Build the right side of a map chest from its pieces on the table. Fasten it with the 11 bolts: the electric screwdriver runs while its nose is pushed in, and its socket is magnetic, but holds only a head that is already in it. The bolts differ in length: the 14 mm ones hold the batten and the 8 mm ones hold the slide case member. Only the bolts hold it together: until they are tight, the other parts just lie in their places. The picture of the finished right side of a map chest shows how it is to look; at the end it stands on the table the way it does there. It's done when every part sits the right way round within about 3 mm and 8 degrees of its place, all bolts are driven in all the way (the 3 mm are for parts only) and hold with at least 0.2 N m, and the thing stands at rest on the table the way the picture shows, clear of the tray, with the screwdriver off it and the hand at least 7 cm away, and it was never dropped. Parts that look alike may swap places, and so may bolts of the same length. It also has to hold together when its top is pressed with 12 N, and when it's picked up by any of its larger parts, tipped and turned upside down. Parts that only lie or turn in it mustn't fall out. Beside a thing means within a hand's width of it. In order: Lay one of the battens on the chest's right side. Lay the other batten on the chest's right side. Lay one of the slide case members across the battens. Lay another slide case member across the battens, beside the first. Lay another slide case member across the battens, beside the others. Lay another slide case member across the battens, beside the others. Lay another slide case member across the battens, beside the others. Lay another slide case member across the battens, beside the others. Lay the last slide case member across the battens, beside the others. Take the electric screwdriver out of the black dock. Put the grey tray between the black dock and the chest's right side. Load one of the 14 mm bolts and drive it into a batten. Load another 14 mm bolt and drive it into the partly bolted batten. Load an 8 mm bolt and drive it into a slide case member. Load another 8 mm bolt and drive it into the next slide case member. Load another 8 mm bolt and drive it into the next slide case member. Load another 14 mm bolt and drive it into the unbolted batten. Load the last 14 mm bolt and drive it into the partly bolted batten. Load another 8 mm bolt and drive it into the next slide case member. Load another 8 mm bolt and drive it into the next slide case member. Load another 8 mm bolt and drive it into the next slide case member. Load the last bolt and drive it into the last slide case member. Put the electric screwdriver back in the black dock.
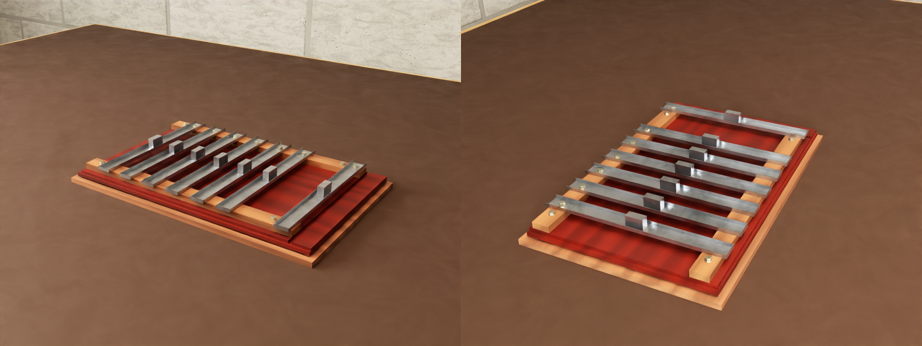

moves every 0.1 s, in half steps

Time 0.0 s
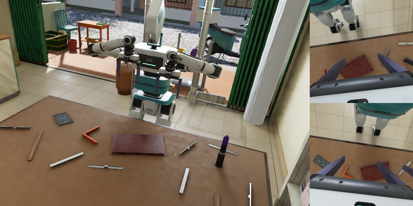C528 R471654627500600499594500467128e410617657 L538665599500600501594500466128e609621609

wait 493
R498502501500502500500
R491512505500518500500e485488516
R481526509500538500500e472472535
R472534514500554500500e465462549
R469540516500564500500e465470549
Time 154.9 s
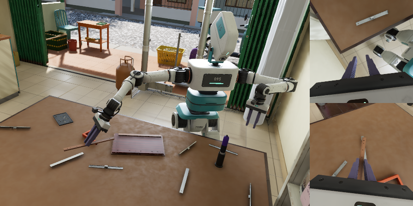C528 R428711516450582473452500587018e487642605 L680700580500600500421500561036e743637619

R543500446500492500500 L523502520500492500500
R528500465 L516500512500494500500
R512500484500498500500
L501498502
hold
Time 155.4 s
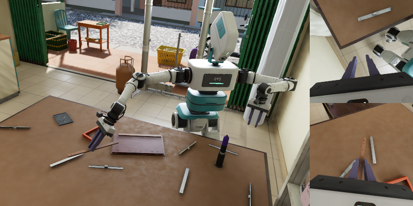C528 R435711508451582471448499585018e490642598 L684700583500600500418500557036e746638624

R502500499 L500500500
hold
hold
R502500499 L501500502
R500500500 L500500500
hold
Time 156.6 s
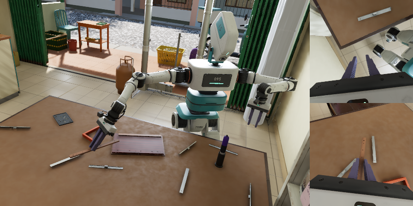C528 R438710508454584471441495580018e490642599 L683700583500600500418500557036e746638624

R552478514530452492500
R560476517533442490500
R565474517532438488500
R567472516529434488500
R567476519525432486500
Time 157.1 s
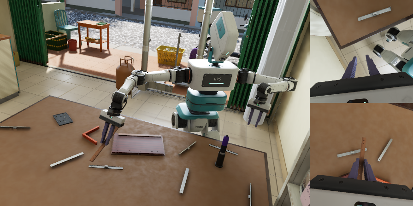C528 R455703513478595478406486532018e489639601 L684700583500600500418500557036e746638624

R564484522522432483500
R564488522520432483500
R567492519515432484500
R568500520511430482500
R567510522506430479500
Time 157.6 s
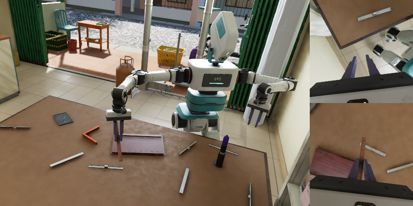C528 R473701519506599486406501466018e489638600 L684700583500600500418500557036e746638624

R565520520502430477500
R567526519499430477500
R568532518496432477500
R567538519490432477500e503508495
R565542517486434475500
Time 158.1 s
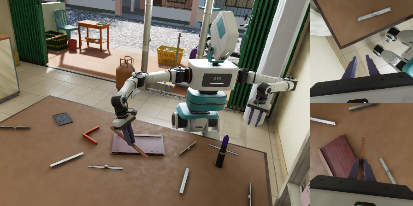C528 R491709524533594495448513416018e490641599 L684700583500600500418500557036e746637624

R563546517485434473500
R561546516481438472500
R560540517478442474500
R548532516479454479500
R536524511484466482500
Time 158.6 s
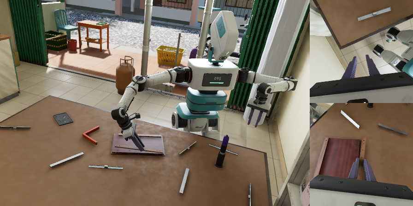C528 R506720529555583502499502400018e491647597 L684700583500600500418500557036e746637624

R520514504491482489500
hold
hold
hold
hold
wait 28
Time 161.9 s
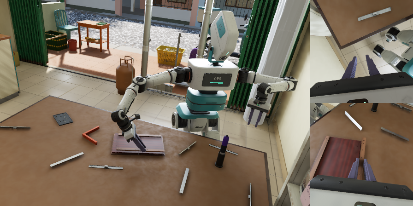C528 R508722529557582502504500400018e492648596 L684700583500600500418500557036e746637624

R500504506
R497510515500498500500
R495516525
R495520531498500501500
R497522527
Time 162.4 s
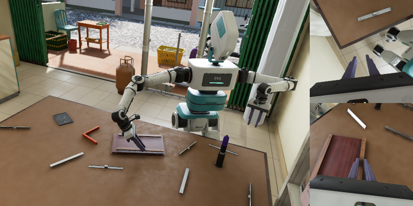C528 R507725535557582502505499400018e489648601 L683700583500600500418500557036e746637624

R499520514
R500516503
R500512500
R498508501
R498504501
hold
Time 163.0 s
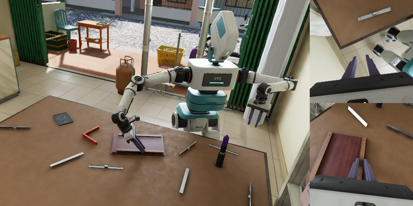C528 R507728535557582502505499400018e489649602 L684700583500600500418500557036e746637624

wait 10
R498504501500500500515
R498504501500500500514
hold
hold
hold
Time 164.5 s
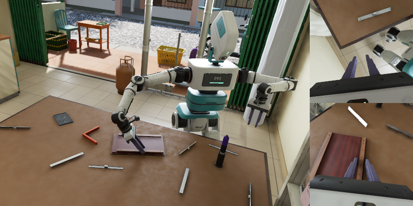C528 R507728535557582502505498400032e489649602 L684700583500600500418500557036e746637624

hold
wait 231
R498496501
R500486500
R507462499498498501500
R515440503498496504506
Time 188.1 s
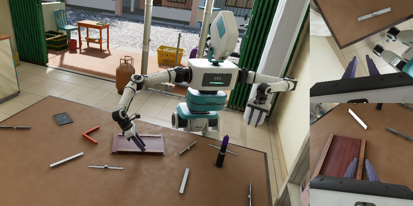C528 R508723536556583502506498400032e488647603 L683700583500600500418500557036e746637624

R543452510494488511500
R578482520487478519511
R595500527484474522500
R599502528484474522515
R600504530487472522500
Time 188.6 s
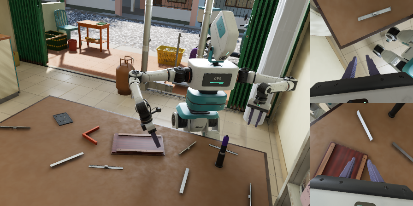C528 R530719541539592501528489405048e484644611 L683700583500600500418500557036e746637624

R601504528488470523505
R600504527490470522500
R600502527490470522505e522498449
R600504527493470522500 Le500504500
R600506527493470522505e545496418
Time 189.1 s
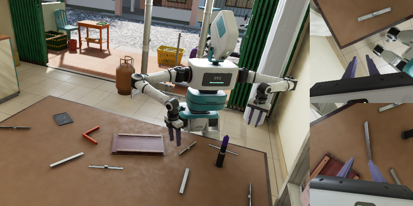C528 R557720548517599500556490418063e489644600 L684700583500600500418500557036e746637624

R595508527496470522500
R591502522497470521503
R576504521499476517500
R558502515499482514500e559494443
R532500509499488508500 Le500502500
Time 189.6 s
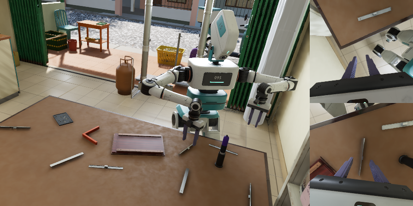C528 R578721553500600499574500433066e507643578 L684699583500600500418500557036e746637624

R511502504e512496490
R501502502
hold
hold
hold
hold
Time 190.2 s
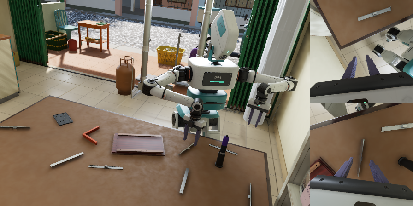C528 R578721554499600499574500433066e508643577 L683700583500600500418500557036e746637624

hold
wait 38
R497502497500500500492
R488510489
R479520481
R470526478
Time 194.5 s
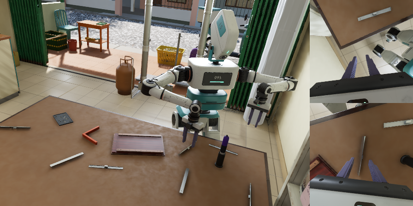C528 R575724551499600500574500433058e507644578 L684700583500600500418500557036e746637624

R469530477499500498492
R473532478
R481532482500500500492
R489530491
R499528498500500500492
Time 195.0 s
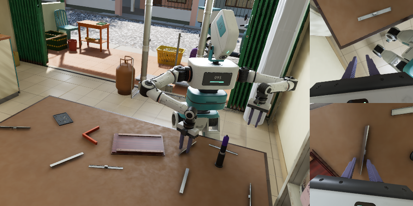C528 R570732547500600500574500433042e505647580 L684700583500600500418500557036e746637624

R500516500
R500504500500500500496
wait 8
R500500500500500500492
hold
hold
